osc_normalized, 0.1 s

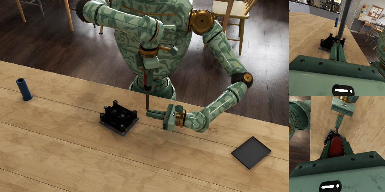R 477 103 293, -1 0 -100, 87 50 0, 34. L 476 114 99, 0 -100 -9, -100 0 0, 3. Base. Camera 1168 294 917, -68 -20 -71, -30 95 2

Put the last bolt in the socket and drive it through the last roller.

[0.002, 0.003, -0.007, 0.000, 0.000, 0.000, 1.00, 0.000, 0.000, 0.000, 0.000, 0.000, 0.000, 1.00, 0.000, 0.000, 0.000]
